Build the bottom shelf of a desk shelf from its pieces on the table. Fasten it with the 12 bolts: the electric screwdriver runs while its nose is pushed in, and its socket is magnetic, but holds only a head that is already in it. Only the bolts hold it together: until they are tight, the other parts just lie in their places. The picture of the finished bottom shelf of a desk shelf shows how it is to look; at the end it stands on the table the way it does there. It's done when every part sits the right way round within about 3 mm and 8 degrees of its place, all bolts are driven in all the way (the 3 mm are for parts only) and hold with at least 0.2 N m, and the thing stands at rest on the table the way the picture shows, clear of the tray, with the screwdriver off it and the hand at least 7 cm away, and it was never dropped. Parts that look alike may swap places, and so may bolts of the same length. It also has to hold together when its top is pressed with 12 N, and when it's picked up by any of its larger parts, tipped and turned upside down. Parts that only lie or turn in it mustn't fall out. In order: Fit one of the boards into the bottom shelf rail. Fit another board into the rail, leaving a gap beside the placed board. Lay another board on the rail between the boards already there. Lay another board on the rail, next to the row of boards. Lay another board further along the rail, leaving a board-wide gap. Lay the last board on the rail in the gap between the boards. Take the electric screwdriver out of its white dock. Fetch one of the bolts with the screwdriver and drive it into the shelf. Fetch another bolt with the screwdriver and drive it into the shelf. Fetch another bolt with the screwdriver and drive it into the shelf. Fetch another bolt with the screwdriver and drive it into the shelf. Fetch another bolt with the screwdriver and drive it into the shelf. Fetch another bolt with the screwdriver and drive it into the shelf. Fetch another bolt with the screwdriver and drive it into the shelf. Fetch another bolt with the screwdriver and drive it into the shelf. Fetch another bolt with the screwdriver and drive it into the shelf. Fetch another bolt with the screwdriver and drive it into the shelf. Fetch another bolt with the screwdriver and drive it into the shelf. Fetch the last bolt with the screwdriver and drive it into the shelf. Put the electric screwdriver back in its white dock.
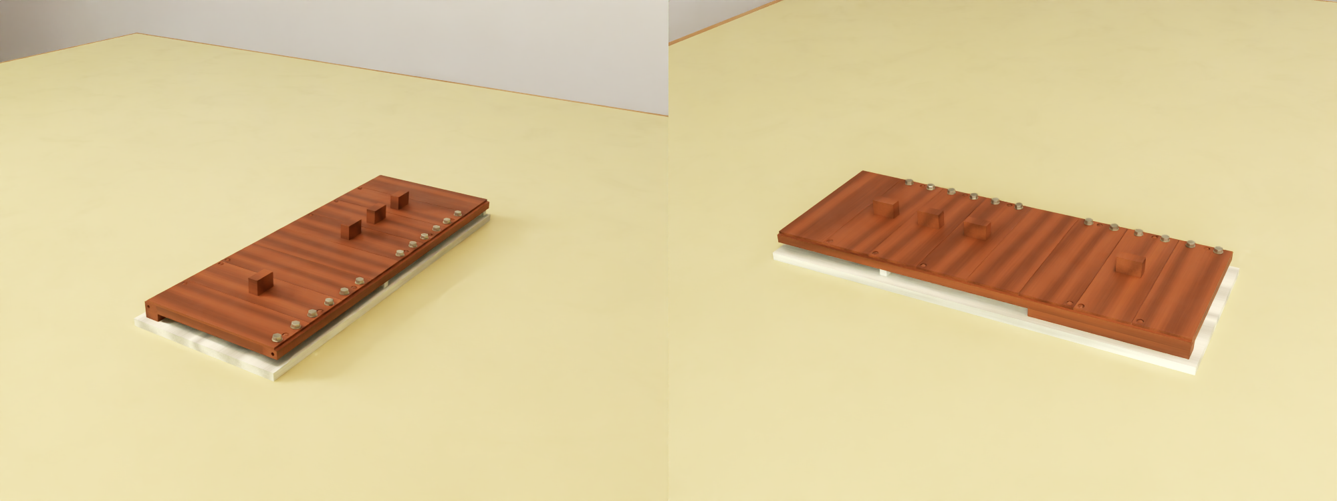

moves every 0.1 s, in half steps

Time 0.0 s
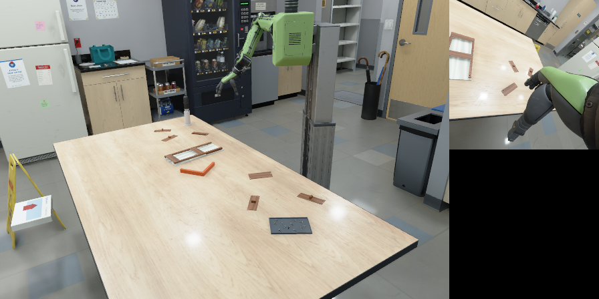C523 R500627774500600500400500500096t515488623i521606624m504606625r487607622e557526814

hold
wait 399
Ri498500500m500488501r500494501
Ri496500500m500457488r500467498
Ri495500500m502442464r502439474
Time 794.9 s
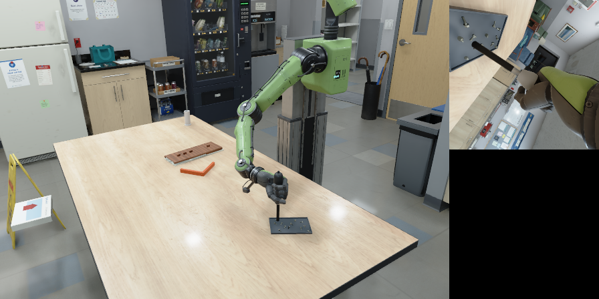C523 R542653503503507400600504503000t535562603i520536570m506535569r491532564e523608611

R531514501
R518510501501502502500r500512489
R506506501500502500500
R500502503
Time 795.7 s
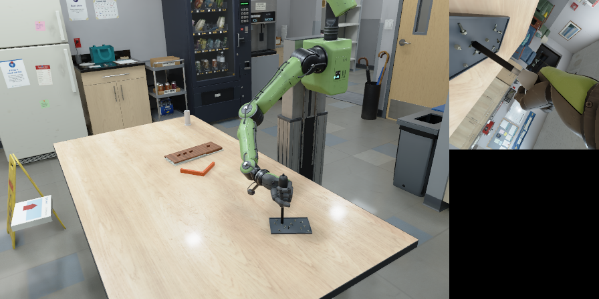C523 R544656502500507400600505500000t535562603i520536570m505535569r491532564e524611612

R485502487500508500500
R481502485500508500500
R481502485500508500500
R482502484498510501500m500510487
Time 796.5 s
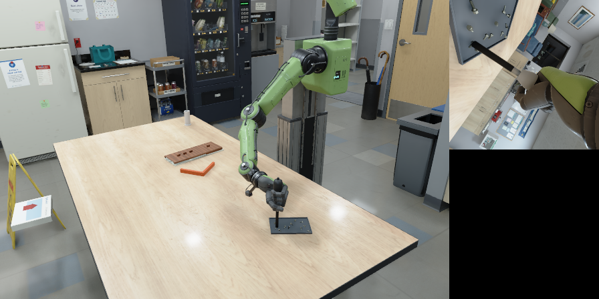C523 R537656496488508401599505489000t535562603i520536570m505535569r490532564e527612609

R483502485497510500500
R483502485498508501500
R486502485498506501500
R490502487498506501500i502508487
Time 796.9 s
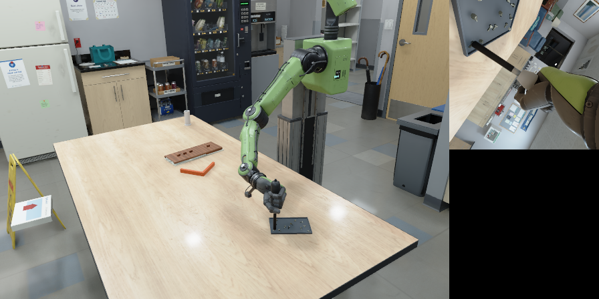C523 R534656494483508402598505483000t535562603i520536570m505535569r490532564e529613607

R493500491
R495500494498504501500r499512490
R496500495
hold
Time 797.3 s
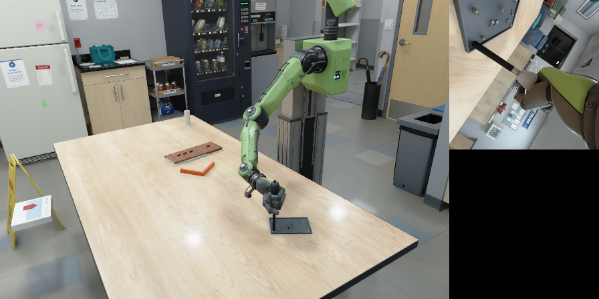C523 R532656492480508402598505481000t535562603i520536570m505535569r491532564e529613606

hold
R501498502i501508487
R502496503498498501500r500512489
R503494500
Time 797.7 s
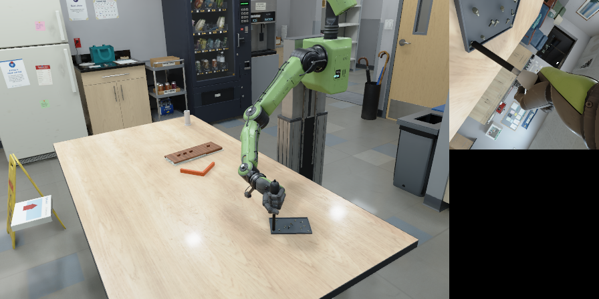C523 R533656493481507402598505481000t535562603i520536570m505535569r491532564e530613606

R502492499
R502490499500498500500m500510487
R496492498
R484494492500504500500
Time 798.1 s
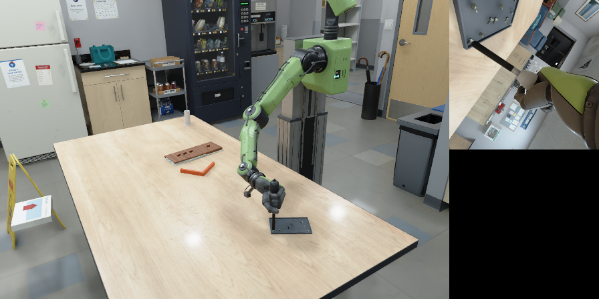C523 R532655492481507402598505482000t535562603i520536570m505535569r491532564e529612606

R483496491r499512489
R491496495502504499500
hold
hold
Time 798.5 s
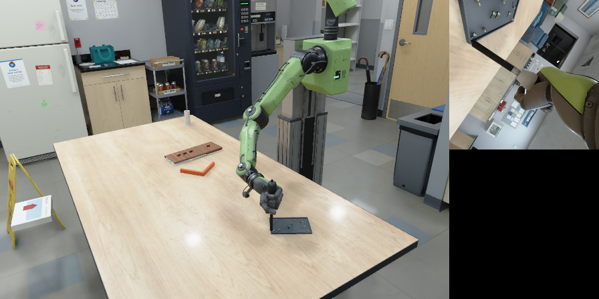C523 R530654491479507402598505479000t535562603i520536570m505535569r491532564e529612605

R501498502i500508487r498512489
hold
hold
hold
hold
hold
hold
hold
Ri501508487
Rr499512489
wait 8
Ri502508487
Rr500512489
hold
hold
hold
Rr499512489
hold
Ri501508488
hold
hold
Rr498512489
hold
Ri500508487
hold
hold
hold
hold
Ri501508487
hold
hold
hold
hold
hold
hold
Rr499512490
hold
hold
hold
hold
Rm501510487r500512489
Ri502508487
hold
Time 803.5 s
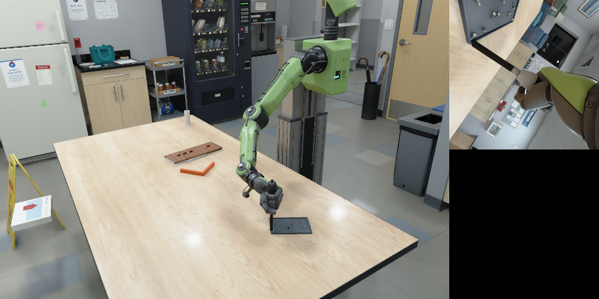C523 R530655491479507402598505479000t535563603i520536570m506535569r491532564e529612605

Rm500510487
Ri501508487
hold
Rr498512489
hold
hold
Rm499510487
hold
hold
hold
Ri501508487
hold
Rm500510487
hold
hold
hold
hold
Rr499512489
hold
hold
hold
hold
Ri500508487
hold
hold
Ri501508487
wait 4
R506496511500494500500
R515494526500486500500
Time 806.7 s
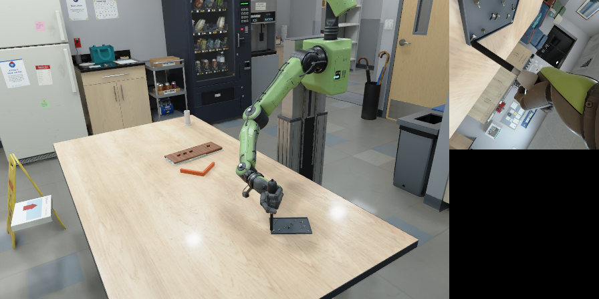C523 R531654492482507402598505482000t535563603i520536570m505535569r491532564e529612605

R522492538500478500500
R523492543500476500500m501510487
R525494549502474499500
R529502561502472499500
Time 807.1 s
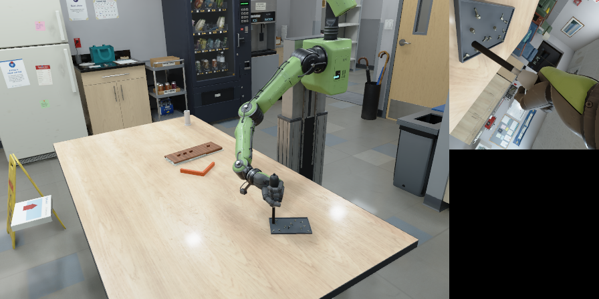C523 R537654501500507400600505500000t535563603i520536570m506535569r491532564e524609609

R527504555500476500500
R516502531m500510487
hold
hold
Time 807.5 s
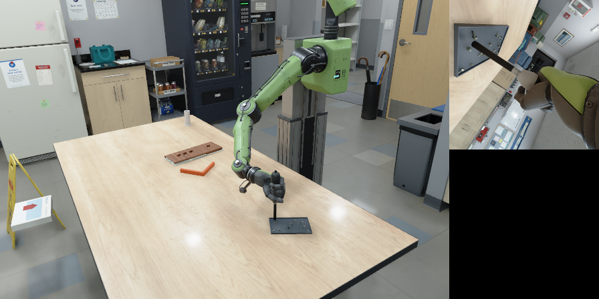C523 R540654507508506400600505508000t535563603i520536570m506535569r491532564e522608612

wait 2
Ri502508487
hold
Rm499510487
hold
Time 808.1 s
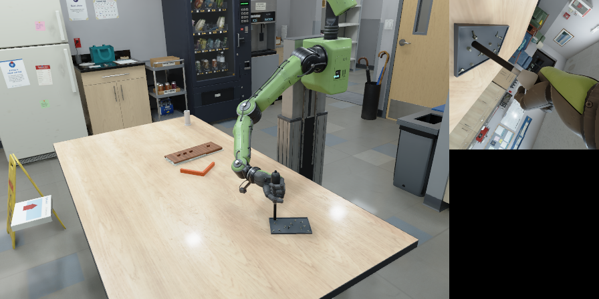C523 R540654507508506400600505508000t535563603i520536570m505535569r491532564e522608612

hold
Ri501508487
hold
hold
hold
hold
Rm500510487
Rr499512490
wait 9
Ri501508486
hold
hold
hold
hold
hold
hold
Rm501510487
hold
hold
hold
hold
Rm500510487
hold
Ri500508487
Rm499510487
hold
hold
Ri501508487r499512489
hold
hold
hold
hold
hold
hold
Rm500510487
hold
Ri502508487
hold
hold
hold
Ri501508487
hold
hold
Rm501510487
hold
Rr499512490
hold
hold
Rm500510486
hold
hold
Rm499510487
hold
hold
hold
hold
hold
hold
hold
hold
R501498502
R508500504503498500500
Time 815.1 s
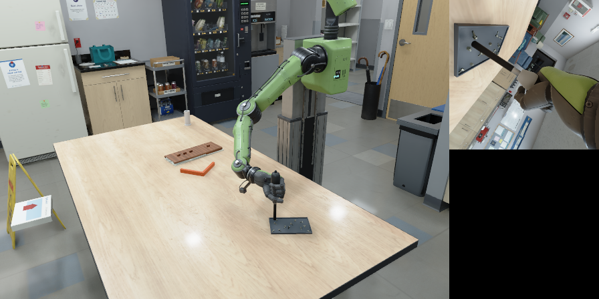C523 R540654507508506400600505508000t535563603i520536570m505535569r491532564e522608612

R516502508503496500500
R515502506m500510487
R507504502
R502504499503502500500
